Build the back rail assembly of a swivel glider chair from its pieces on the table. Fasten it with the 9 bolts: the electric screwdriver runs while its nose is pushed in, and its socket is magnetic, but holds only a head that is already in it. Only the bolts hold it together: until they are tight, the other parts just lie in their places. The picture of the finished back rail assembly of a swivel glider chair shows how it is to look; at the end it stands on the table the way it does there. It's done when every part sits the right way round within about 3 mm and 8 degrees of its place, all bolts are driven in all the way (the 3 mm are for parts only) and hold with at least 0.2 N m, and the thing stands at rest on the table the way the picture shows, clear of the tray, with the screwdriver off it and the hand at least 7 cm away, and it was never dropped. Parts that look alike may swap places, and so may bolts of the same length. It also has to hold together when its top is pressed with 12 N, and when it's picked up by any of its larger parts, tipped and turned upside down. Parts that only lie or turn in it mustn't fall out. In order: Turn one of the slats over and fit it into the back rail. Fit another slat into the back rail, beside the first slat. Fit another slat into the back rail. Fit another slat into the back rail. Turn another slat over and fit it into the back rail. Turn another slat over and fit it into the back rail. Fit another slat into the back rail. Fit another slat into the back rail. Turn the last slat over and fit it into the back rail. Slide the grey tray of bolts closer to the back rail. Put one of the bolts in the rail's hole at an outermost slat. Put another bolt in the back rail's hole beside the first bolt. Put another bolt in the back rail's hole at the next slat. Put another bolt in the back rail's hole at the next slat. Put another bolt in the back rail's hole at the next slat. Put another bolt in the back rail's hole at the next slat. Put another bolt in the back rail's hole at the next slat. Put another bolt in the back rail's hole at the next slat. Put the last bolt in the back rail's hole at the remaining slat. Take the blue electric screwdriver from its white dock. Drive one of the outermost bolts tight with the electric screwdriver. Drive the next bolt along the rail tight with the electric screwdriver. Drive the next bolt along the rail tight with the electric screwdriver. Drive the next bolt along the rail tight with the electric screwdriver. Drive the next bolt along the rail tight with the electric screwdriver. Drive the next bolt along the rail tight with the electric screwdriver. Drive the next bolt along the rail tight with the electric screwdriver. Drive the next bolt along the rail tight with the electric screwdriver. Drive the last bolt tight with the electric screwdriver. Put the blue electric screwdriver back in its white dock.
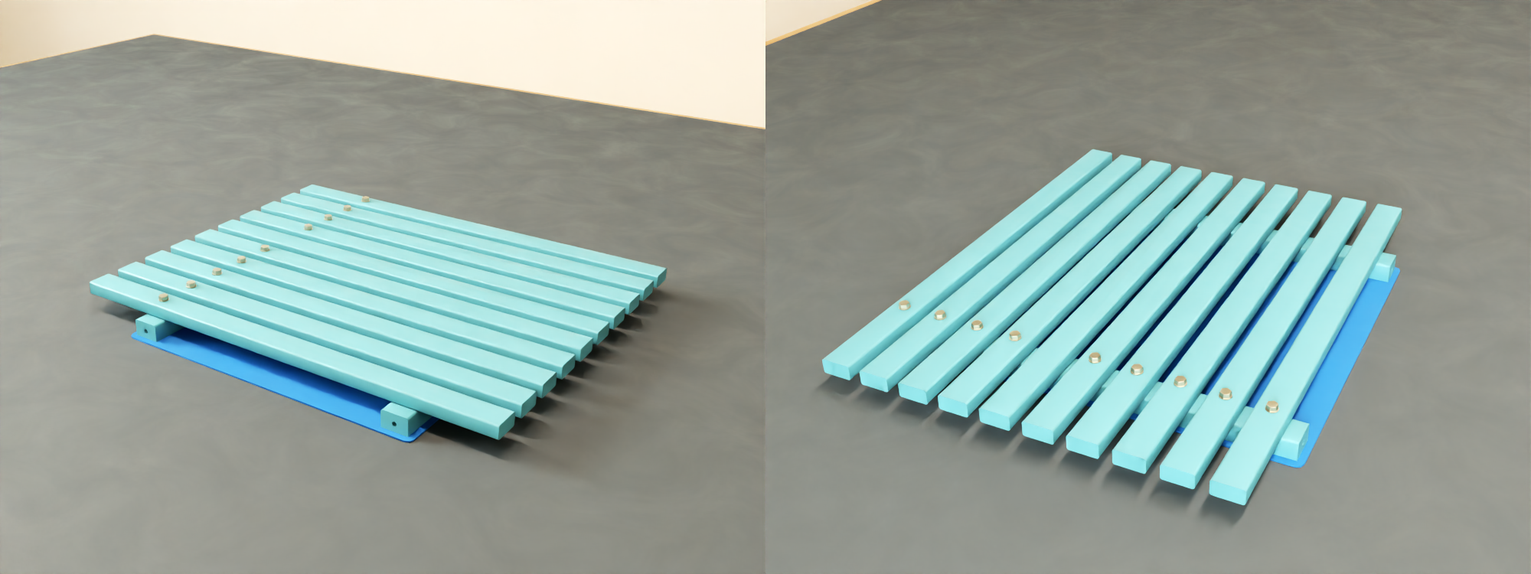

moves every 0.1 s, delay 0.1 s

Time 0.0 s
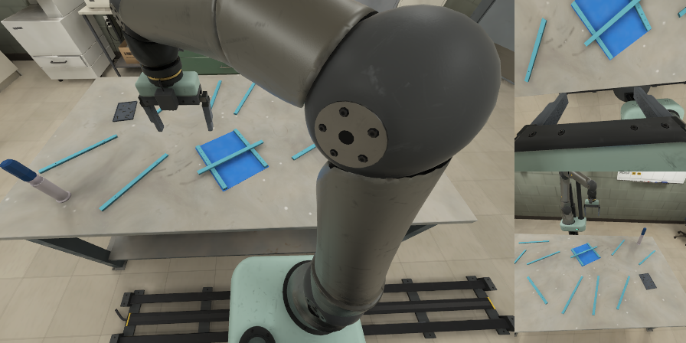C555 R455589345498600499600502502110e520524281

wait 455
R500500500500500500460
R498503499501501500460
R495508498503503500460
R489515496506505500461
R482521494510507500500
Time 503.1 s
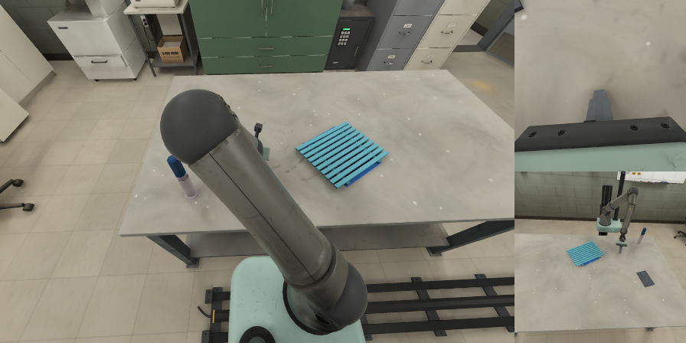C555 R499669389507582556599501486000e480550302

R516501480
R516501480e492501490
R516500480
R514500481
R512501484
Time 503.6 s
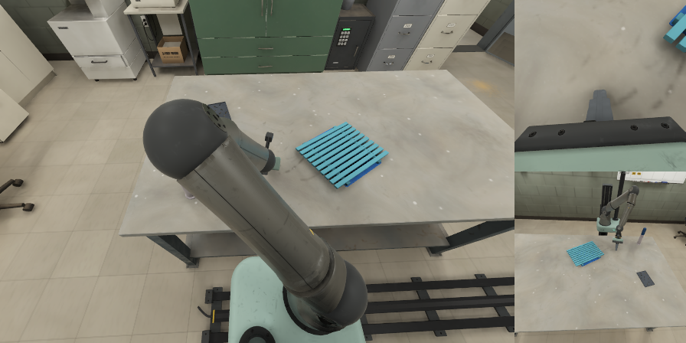C555 R508669378507582556599501486000e477550297

R510501487
R509501489
R507501491
R506500492
R505500494
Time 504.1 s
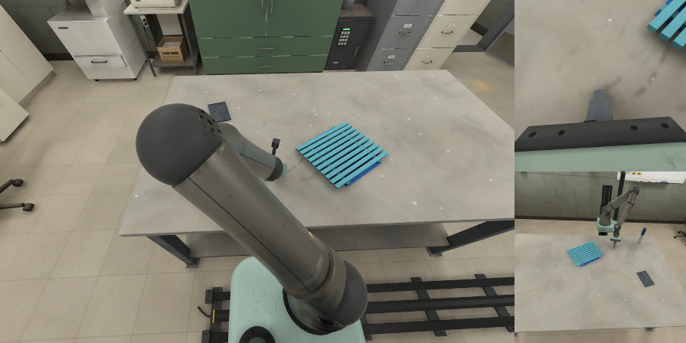C555 R513669372507582557599502486000e476549294

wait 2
R500500500
hold
R500499500
R500495500
R500490499498500500521
R497487499494500501500
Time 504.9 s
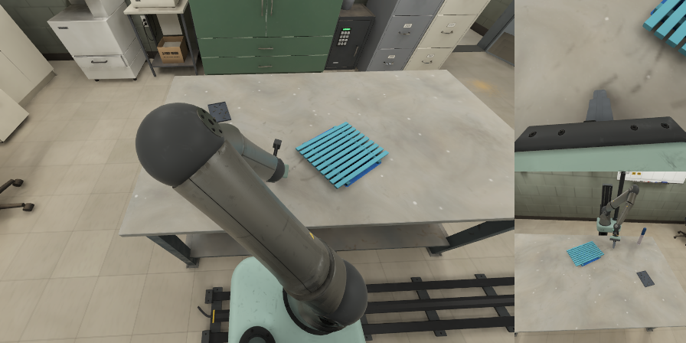C555 R514668371507582556599501486000e477548294

R496487501491500502500
R497491501490500502500
R497491500492500501500
R497489502495500501500
R497490502495500501500
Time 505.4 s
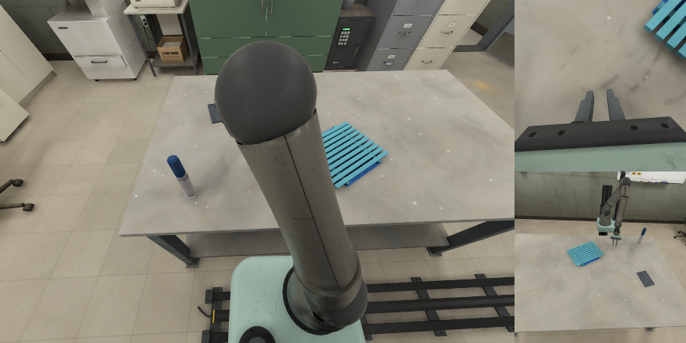C555 R512663371505590544599501486021e503533297

R498491501494500501500
R497487502493500501500
R495484502490500501500
R494482502488500502500
R493481501485500503500
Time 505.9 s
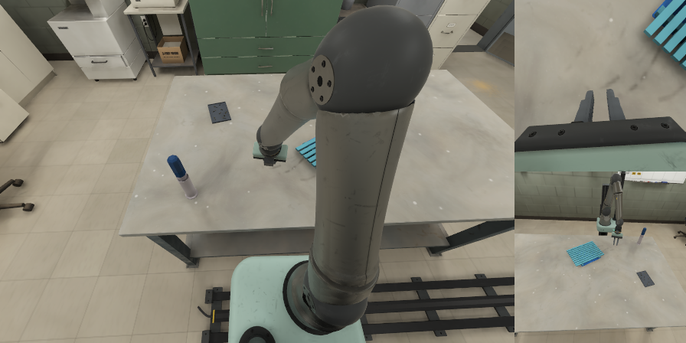C555 R511655372505594533599500485021e526529300

R493479502484499503500
R493480502485499503500
R493482501486500503500
R495487501489500502500
R498492502493500501500
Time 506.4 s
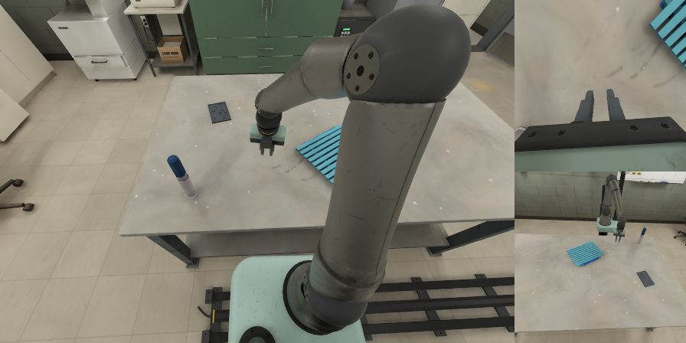C555 R507644373499600506599501485021e534530303

R499496501
hold
hold
hold
hold
hold
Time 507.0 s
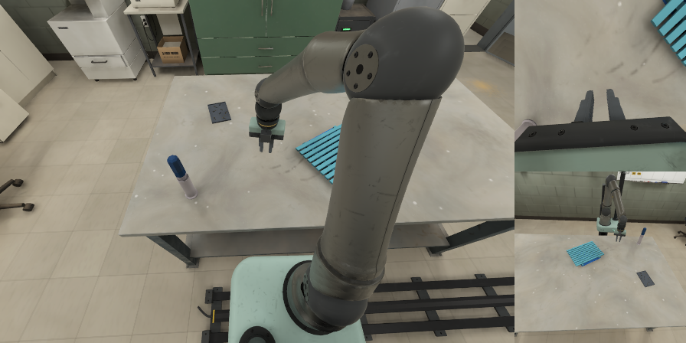C555 R507642373499600500599501485021e535531305

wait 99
R499500501500500500479
R495502506501498500500
R490503513502497500500
R484504523504494500500
R479506531505492500500
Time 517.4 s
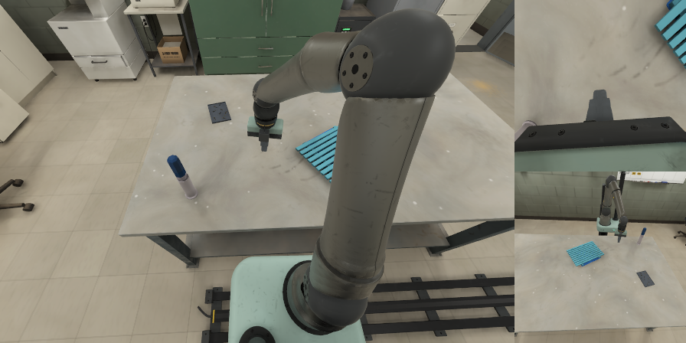C555 R504643376498600501599502488000e534532307

R473508538506490500500
R470509542507489500500
R470509543508489500500
R470510542508489500500
R470510542508489501500
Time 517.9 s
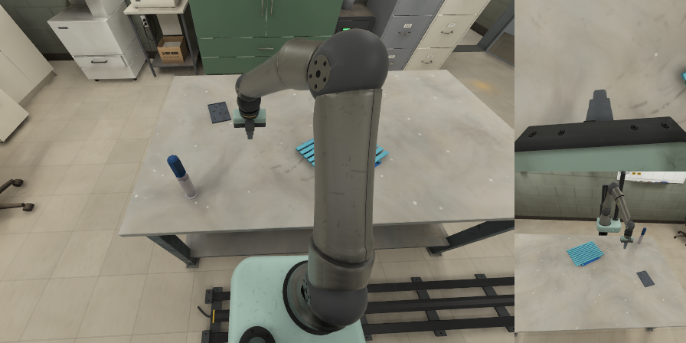C555 R490647397498599512600502506000e528542321

R469510543508489502500
R468509543508489502500
R468509542508489502500
R468509541508489502500e490533524
R469508542508489503500
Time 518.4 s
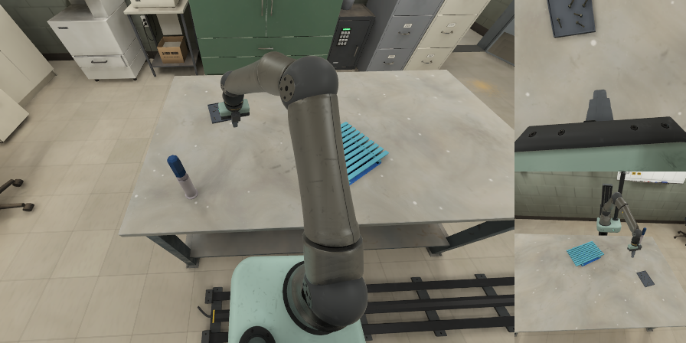C555 R473652419491597524596502527000e521557335

R470508542507488503500
R470508541507488503500
R472509538507490503500
R476508533506492503500
R482506524505494503500
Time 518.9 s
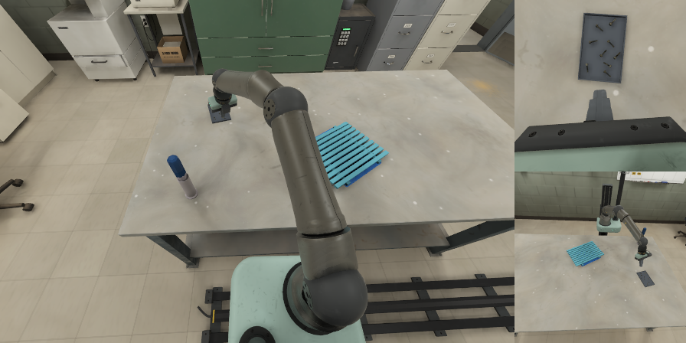C555 R457657441481592533588501547000e514579347

R489504516503496502500
R494500508
hold
hold
hold
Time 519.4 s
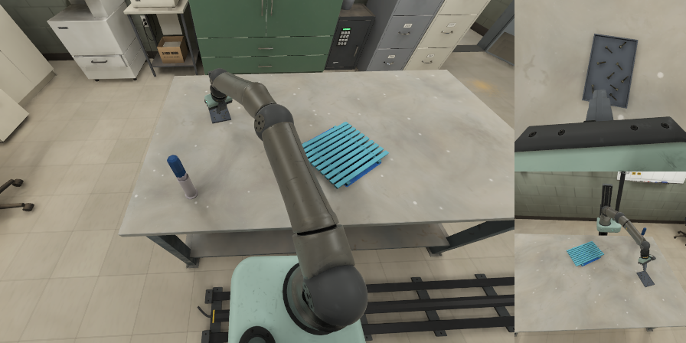C555 R451659449476590536585502552000e510590350

hold
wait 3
R500504500
R500509500
R499515500
R499519500
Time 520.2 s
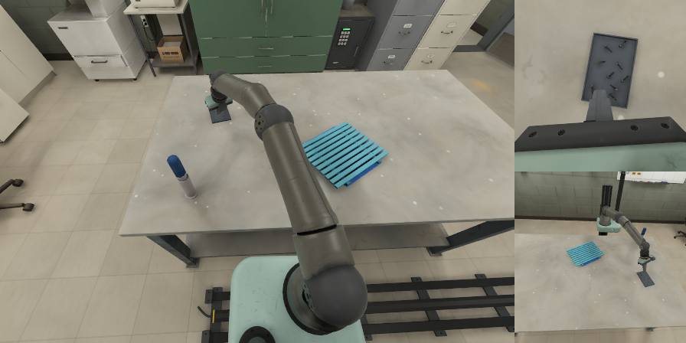C555 R452660449476590536585502552000e510591350

R499518500
R500513500
R501509500
R501506500
R500504500
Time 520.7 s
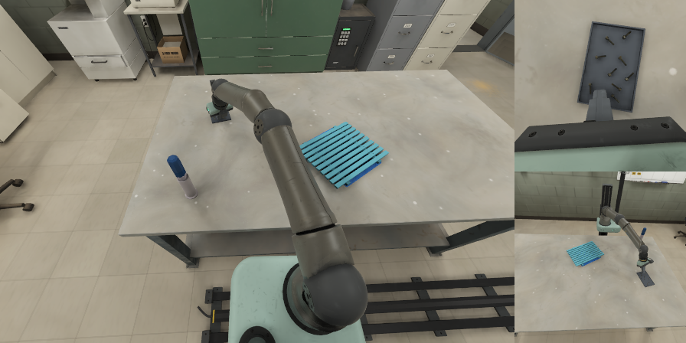C555 R451669449476590536585502552000e509595351

hold
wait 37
R500503500500501500500
R500503500500502500500
R500503499500504500500
R500504499499505500500
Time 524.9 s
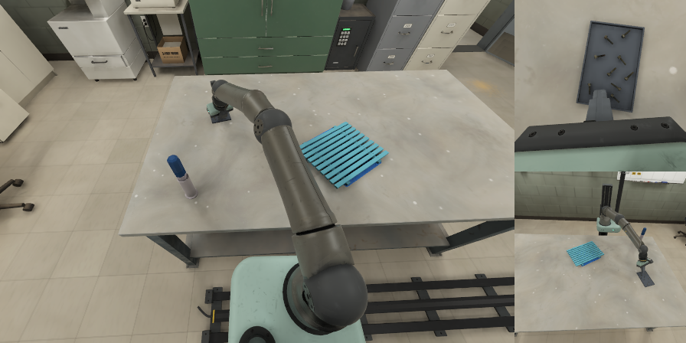C555 R451669449477590537586501551000e509595351

R500504499499506499500
R501504498499506499500
R501505498499506500500
R502505497498506500500
R504505494498504499500
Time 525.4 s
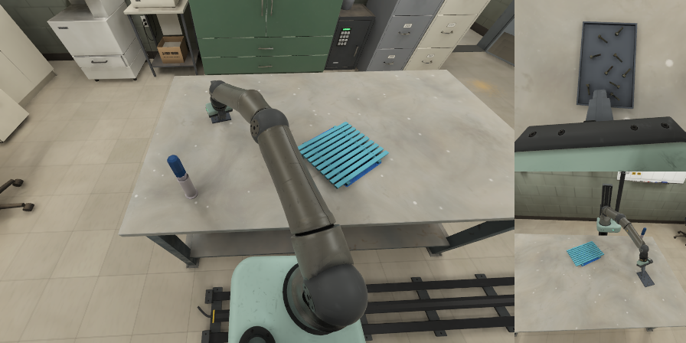C555 R452669449481590539591501541000e507593350

R506505489497502499500
R507505486496501499500
R509506484496500498500
R509506482496499498500
R510506481495499498500
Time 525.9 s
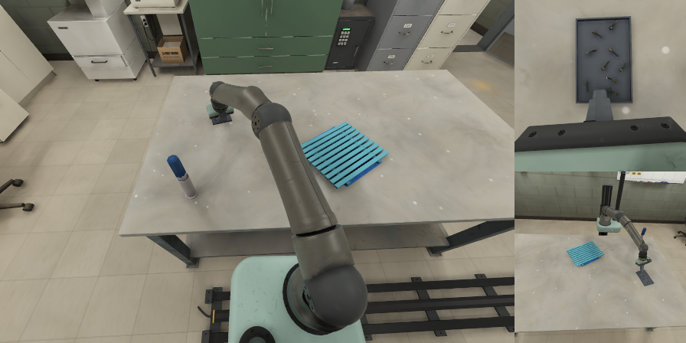C555 R454669445483591537593502538000e508588349

R510505481495499498500
R509505481495499498500
R509506482495499498500
R508506485495499498500
R506506488
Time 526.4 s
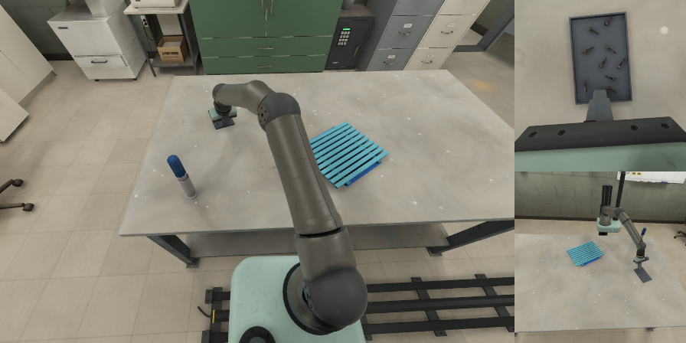C555 R458669437484593532592502539000e512580347

R505506490497499498500
hold
hold
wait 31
R504506494
R506506491497500499500
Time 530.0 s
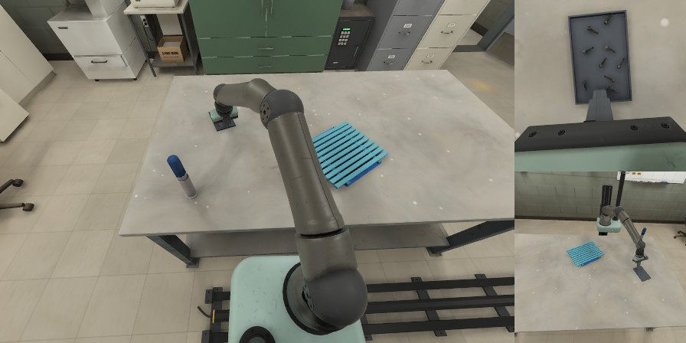C555 R460669435485594531591502540000e513578346

R508506488496499498500
R510506487495498497500
R512505486495498498500
R513505485495499498500
R514505483495498497500
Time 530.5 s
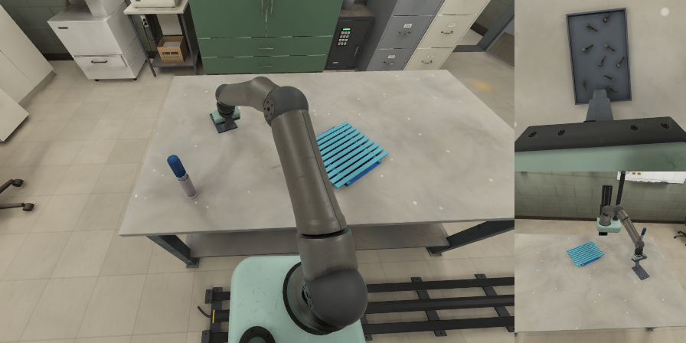C555 R463669431485595527591502542000e516575346

R515505480494498497500
R517505478494498497500e513491498
R520505476494498496500
R522504474494498497500
R521505476495498497500
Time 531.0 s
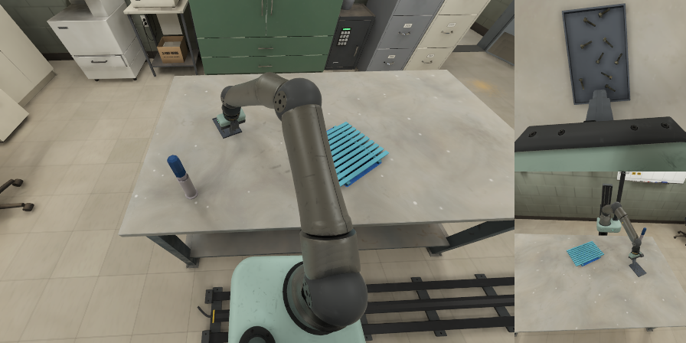C555 R470669423488597521589501546000e521570344

R521504476496498498500
R521504475496498498500
R522504476
R520505477497499498500
R521505476497498498500
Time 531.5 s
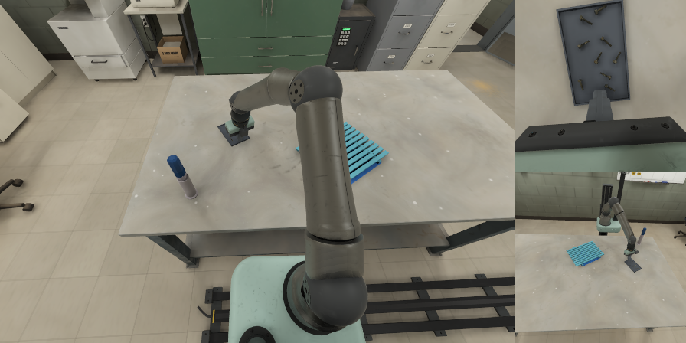C555 R479670411489598516587502549000e528561339

R520505475497498498500
R521505475496499498500
R521505475496499498500
R522505475497499498500
R522505476
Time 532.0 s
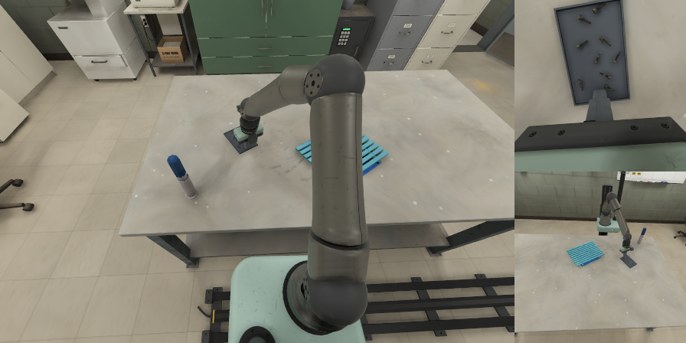C555 R489670400490599513586502551000e534554334

R522504477498499498500
R521504477
R520504477
R520504477
R520504477
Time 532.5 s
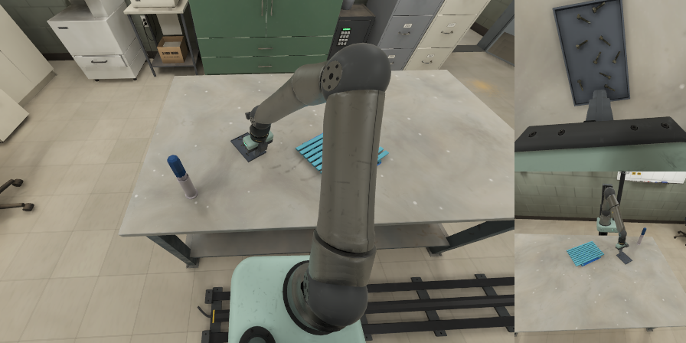C555 R498670390491599513585501553000e538547328

R520504477
R519504478
R519504478
R518504480
R517504481
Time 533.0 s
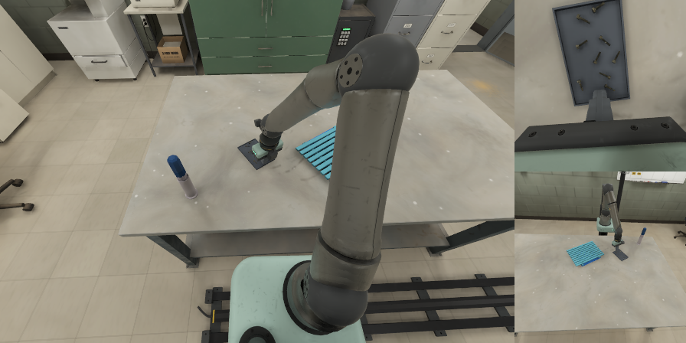C555 R507670380491599513585501553000e542542322

R515504483
R514504484
R513504485
R511503487
R509503489
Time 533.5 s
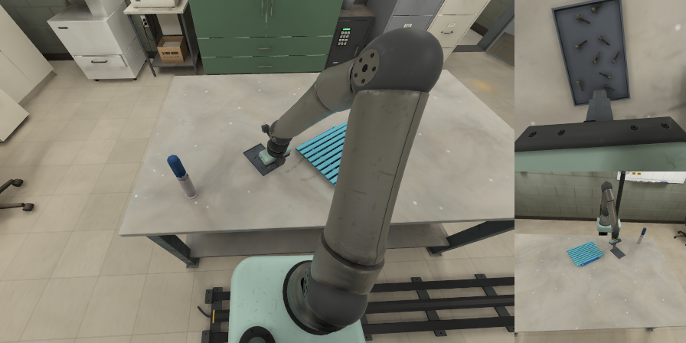C555 R513670373491599513585501553000e544539318

R508503491
R506503493
hold
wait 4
R503500497
R502496498
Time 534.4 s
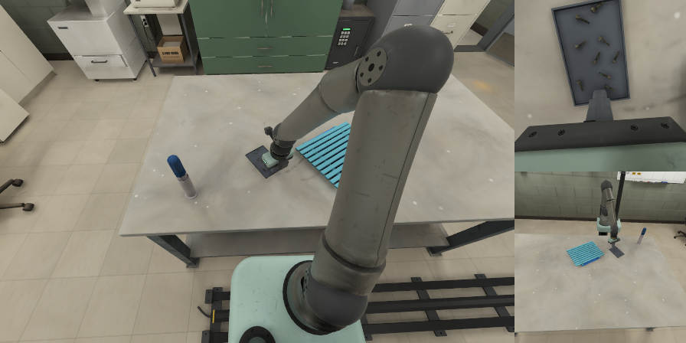C555 R515670370491599512585501553000e545538316

R501488500498500499521
R499479503497500498500e507495491
R498470506496500498500
R499462508495500497500
R499459507494500497500
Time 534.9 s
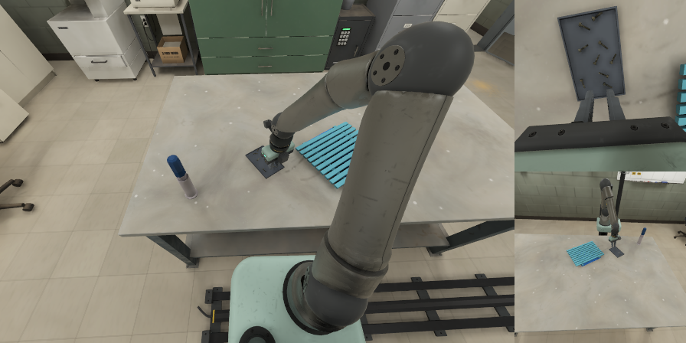C555 R515661371493599508585501552021e548536312

R498462507494500497500
R498471506495500497500
R497480504497500498500
R498488503
hold
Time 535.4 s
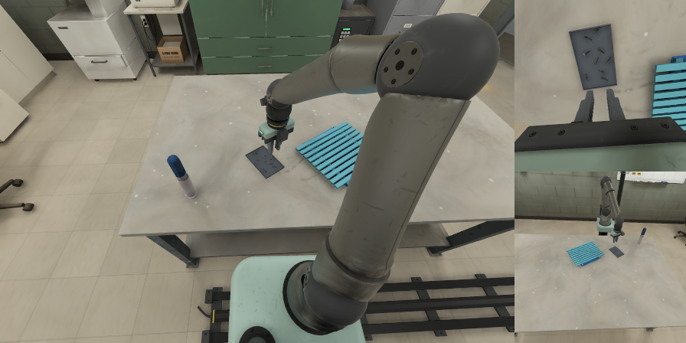C555 R514643375499600499585502552021e546533307

R500500500
hold
hold
hold
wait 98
R499501501498498499500
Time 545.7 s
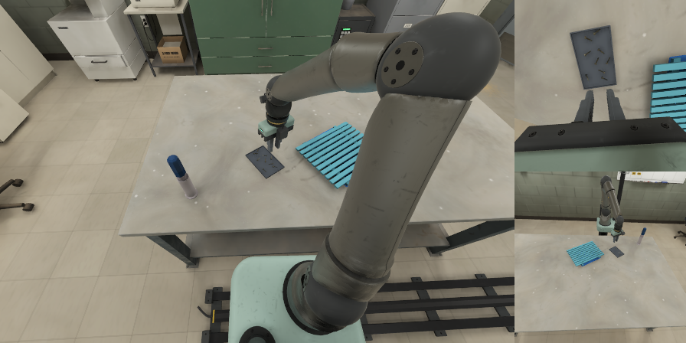C555 R514642375499600499585502552021e546532307

R499503503496496497500
R498505505494494496500
R496506505492491494500
R496506506491489492500
R496507507490488491500
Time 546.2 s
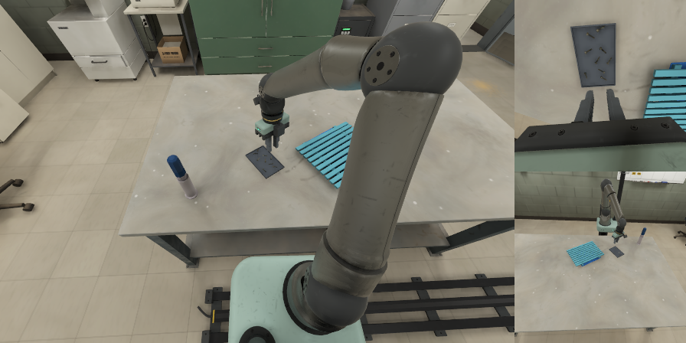C555 R512644377507599489579501562021e545537314

R496507507490488491500
R496507507490488490500
R496507506491487490500
R496507507491487489500
R497507508492488489500
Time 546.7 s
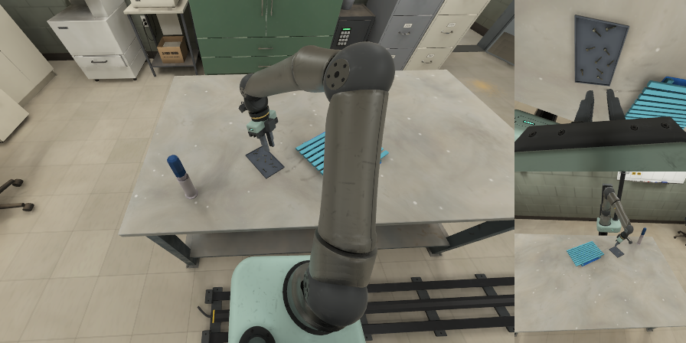C555 R510648380529592475562502578021e538547328

R496508508493488488500
R496508507493487488500
R495508507494487488500
R496507507495488487500
R497507507495488487500
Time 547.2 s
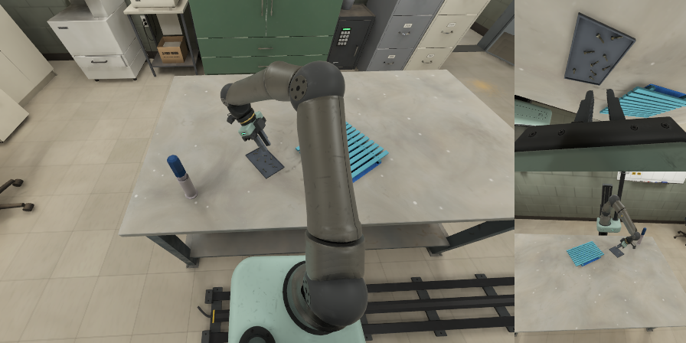C555 R508652384555579473542501591021e527559338

R497509507495487487500
R497510507496487487500
R496512507497488488500
R497514506498490489500
R497515504499493492500
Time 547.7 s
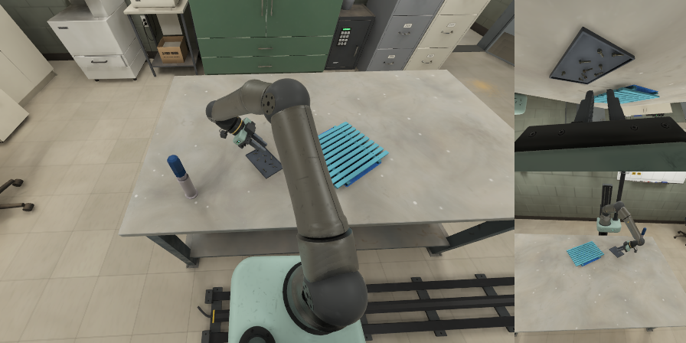C555 R507658388577562483521501598021e514570342

R498514502500496496500
R500509501
R500504500
hold
hold
hold
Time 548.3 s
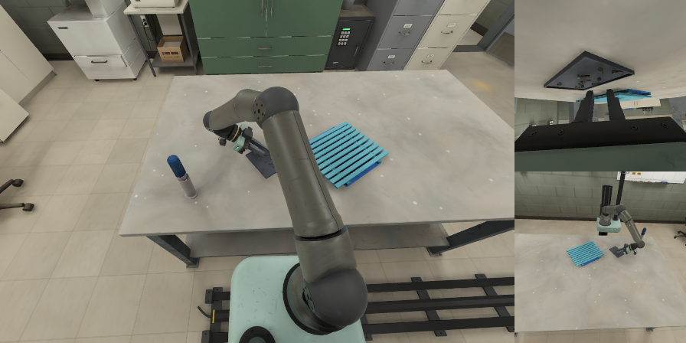C555 R506662389581557487516501599021e509575344

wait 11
R501503500500500500493
R502509500
R503514500
R502514500e502509505
R501511500
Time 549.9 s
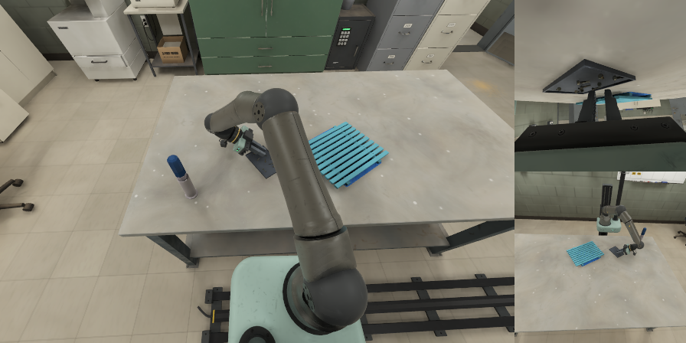C555 R507666389581557487516501599014e509577345

hold
hold
R500502500500499500486
hold
hold
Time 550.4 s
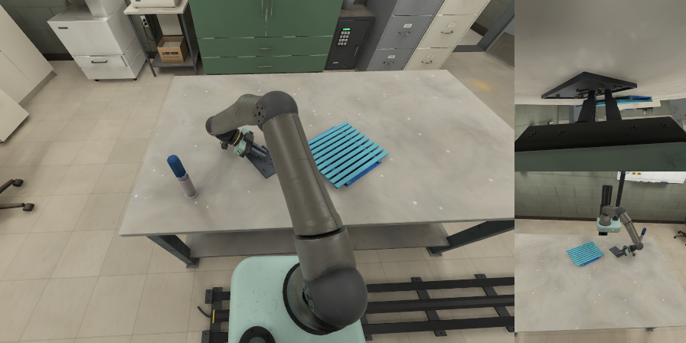C555 R507668389581557487515501599006e510579346

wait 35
R500501500
R502494500
R505486500500500501500
R513476499500500503500
R523472498500499505500
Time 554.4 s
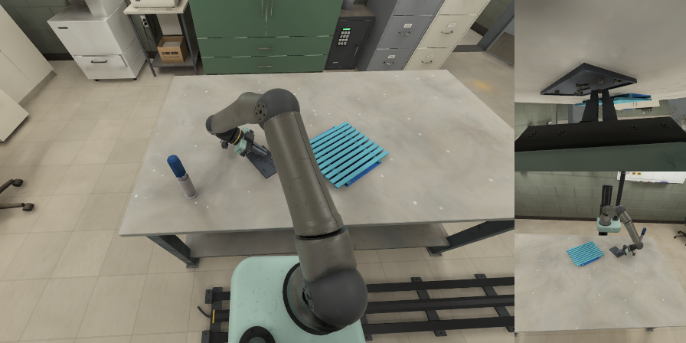C555 R508665389581557487515500599006e511576345

R535478498501497510500
R543488498501495514500
R547494497501495517500e550463479
R546497496501495517500
R547499498501495517500
